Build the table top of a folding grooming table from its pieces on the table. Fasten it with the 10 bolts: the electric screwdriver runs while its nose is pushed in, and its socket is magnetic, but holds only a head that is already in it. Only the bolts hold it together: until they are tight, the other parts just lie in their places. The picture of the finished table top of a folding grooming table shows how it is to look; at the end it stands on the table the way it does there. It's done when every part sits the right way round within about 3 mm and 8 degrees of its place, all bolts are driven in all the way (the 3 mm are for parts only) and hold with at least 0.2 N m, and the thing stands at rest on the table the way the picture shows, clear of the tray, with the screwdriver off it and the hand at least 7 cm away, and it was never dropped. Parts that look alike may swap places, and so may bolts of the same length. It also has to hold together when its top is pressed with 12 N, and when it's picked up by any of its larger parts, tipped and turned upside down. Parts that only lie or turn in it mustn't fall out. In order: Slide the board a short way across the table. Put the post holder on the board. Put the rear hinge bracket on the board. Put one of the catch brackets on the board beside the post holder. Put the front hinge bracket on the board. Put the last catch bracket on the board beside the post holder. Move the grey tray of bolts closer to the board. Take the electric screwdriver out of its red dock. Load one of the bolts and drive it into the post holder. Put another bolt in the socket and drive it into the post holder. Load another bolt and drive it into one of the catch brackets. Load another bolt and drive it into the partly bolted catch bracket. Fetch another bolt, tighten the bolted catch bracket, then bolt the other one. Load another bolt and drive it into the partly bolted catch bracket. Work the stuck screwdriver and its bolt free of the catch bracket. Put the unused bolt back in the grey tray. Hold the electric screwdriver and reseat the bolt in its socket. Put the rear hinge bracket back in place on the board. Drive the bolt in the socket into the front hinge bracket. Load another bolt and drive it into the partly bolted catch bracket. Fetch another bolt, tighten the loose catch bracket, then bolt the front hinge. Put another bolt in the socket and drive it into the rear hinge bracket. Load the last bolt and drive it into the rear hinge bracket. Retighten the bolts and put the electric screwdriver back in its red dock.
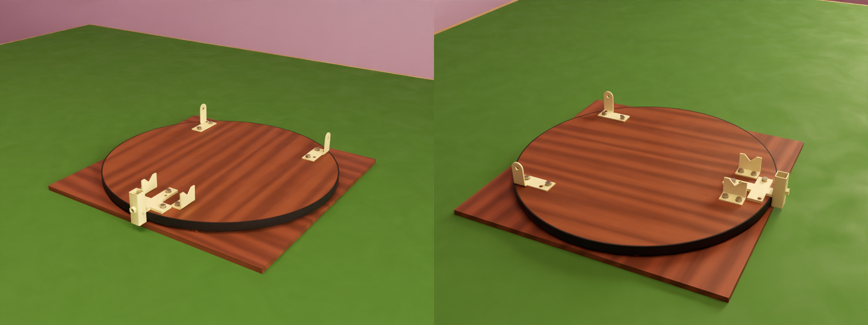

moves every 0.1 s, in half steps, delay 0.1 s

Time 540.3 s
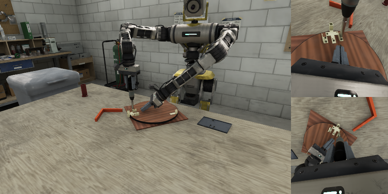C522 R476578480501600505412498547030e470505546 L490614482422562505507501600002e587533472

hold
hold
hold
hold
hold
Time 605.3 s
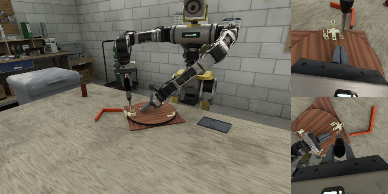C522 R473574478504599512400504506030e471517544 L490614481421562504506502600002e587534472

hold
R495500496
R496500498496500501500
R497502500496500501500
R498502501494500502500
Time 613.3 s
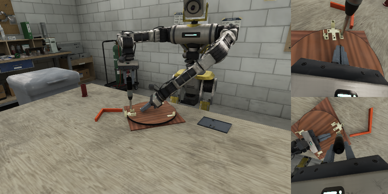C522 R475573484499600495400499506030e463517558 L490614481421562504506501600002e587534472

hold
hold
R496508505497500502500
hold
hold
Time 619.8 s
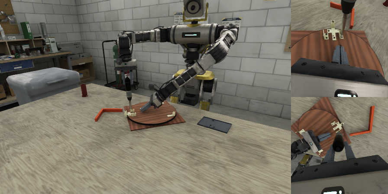C522 R473573482503600503400503507030e466517552 L490614481421562504506502600002e587534472

R493500500510500500500
R493500500
hold
hold
hold
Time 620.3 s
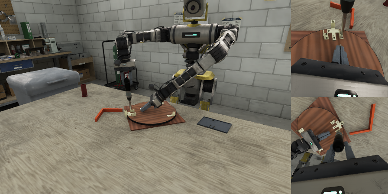C522 R473573482505600508400504507030e467517549 L490614481421562504506501600002e587534472

hold
R496502498501500502500
hold
hold
hold
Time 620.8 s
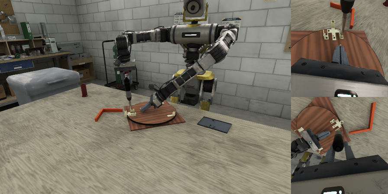C522 R472572482505599510400504507029e468517549 L490614481421562504506502600002e587534472

hold
hold
hold
hold
hold
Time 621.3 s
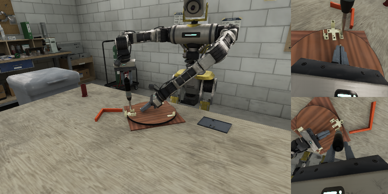C522 R473572482505599511400504507029e468517548 L490614481421562504506502600002e587534472

hold
R495502494496500501509
hold
R495502494497500502500
hold
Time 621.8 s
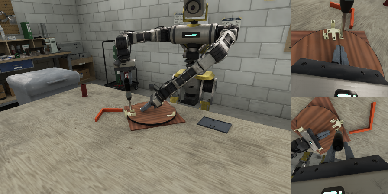C522 R472572482505599510400504507028e468517548 L490614481421562504506502600002e587534472

R496506495
R496504495
hold
R496506495
R497508492
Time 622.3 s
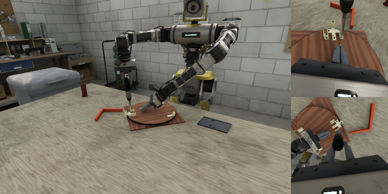C522 R472572482504599509400503507028e468517548 L490614481421562504506502600002e587534472

R497508490
R496508488
R495510486
R495514486
R497512485498500501496
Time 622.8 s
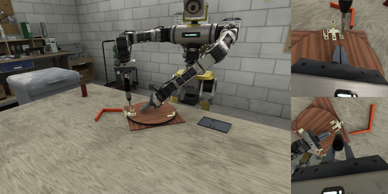C522 R472572481504599510400503507029e469517547 L490614481421562504506502600002e587534472

R497512485497500500509
R497510485497500500500
R496512488
R496510488497500500509 L509542509
R496510491498500501509
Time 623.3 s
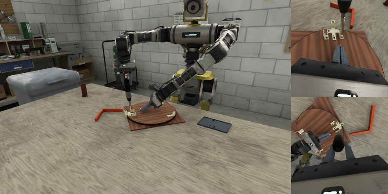C522 R472573479504599510400504507030e469517546 L490614481421562504506502600002e587534472

R496510491498500501509
R496508491497500500509
R494508492499500498509
hold
hold
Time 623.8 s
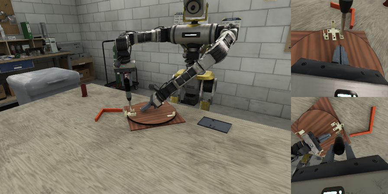C522 R472574479505599509400504507031e470517545 L490614481421561504506502600002e587534472

hold
R498506497501500502490
hold
hold
hold
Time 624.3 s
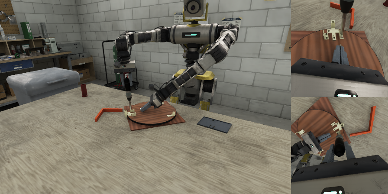C522 R473574479504599510400504507031e470517545 L490614481421561504506502600002e587534472

R495506496
hold
hold
hold
R495508494
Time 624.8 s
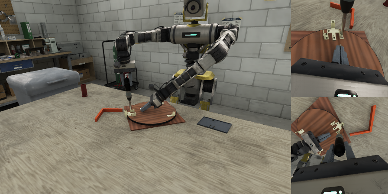C522 R473574479505599511400504507031e470517545 L490614481421561504506502600002e587534472

R495506494
hold
R496506495496500501500
hold
hold
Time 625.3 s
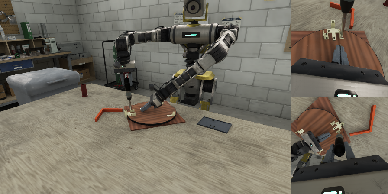C522 R473573479505599511400504507031e470517544 L490614481421561504506502600002e587534472

hold
R495508494496500501490
R495508494496500501490
R495506494496500501490
R495506494496500501490
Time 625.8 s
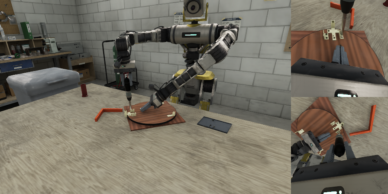C522 R473574479504599511400504507031e470517545 L490614481421561504506502600002e587534472

hold
hold
hold
hold
hold
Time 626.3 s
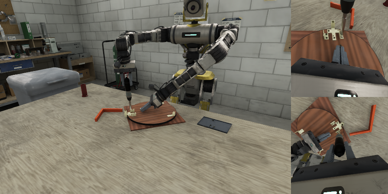C522 R473573479505599511400504507031e470517545 L490614481421561504506502600002e587534472

hold
hold
hold
hold
hold
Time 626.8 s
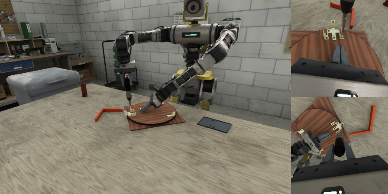C522 R473573479505599511400504507031e470517545 L490614481421561504506502600002e587534472

hold
hold
hold
hold
hold
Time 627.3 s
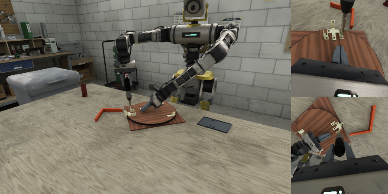C522 R473573479505599511400504507031e470517545 L490614481421561504506502600002e587534472

hold
hold
hold
hold
hold
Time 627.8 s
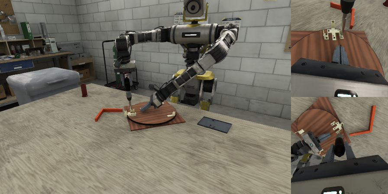C522 R473573479505599510400504507031e470517545 L490614481421561504506502600002e587534472

hold
hold
hold
R495508494497500500490
R495508494498500501490
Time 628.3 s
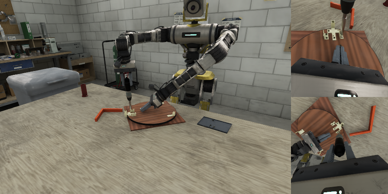C522 R473573479504599510400504507031e470517545 L490614481421561504506502600002e587534472

R496508495498500501490
R495508496496500501490
hold
hold
R495508494498500501500
